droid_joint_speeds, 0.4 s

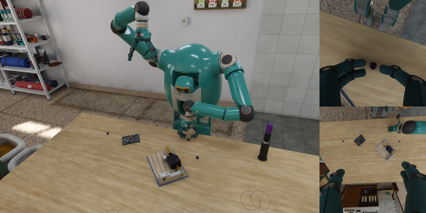R joints -27 147 87 97 -52 100 151, 344 -160 542, 26 0 -96, 0 100 0, 126, tips 0 -75 146, 12 74 147, -12 74 147. L joints 58 37 -73 123 55 -90 19, 280 57 16, 1 -4 -100, -25 97 -4, 27, tips 0 22 129, 12 -21 131, -12 -21 130. Torso joints 479. Base. Camera 1276 358 906, -77 -37 -53, -38 92 -9

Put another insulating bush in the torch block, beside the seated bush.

[0.00, 0.00, 0.00, 0.00, 0.00, 0.00, 0.00, 0.00, 0.000, 0.000, 0.000, 0.000, 0.000, 0.000, 0.000, 0.000, 0.000, -0.03, -0.01, -0.03, -0.05, -0.05, 0.05, -0.03, 0.79, 0.000, 0.000, 0.000, 0.000, 0.000, 0.000, 0.000, 0.000, 0.000, 0.000, 0.000, 0.000, 0.000]
